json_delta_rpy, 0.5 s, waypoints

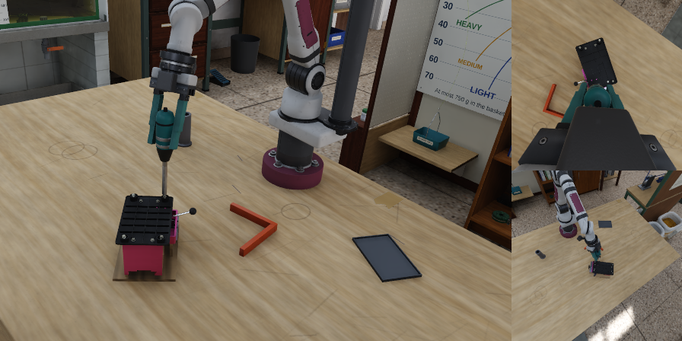R 454 31 242, 31 16 -94, 46 -89 0, 37. Camera 973 785 699, -63 -60 -49, -72 68 9

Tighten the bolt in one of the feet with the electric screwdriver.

{"arm": {"position": {"x": -0.9, "y": -1.2, "z": -1.5}, "grip": 0.34}}
